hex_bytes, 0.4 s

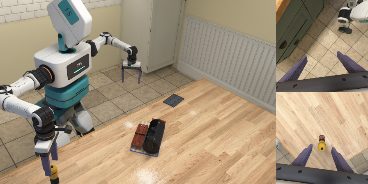R -307 855 713, -1 100 -1, -4 -1 -100, 72. L 6 1037 1713, 0 100 0, -100 0 5, 114. Base. Camera 1094, 3 55 83, 100 -6 0

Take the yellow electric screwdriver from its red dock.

80E7E8AFC8167FA7FE8AE8008008008008008001C6800800800
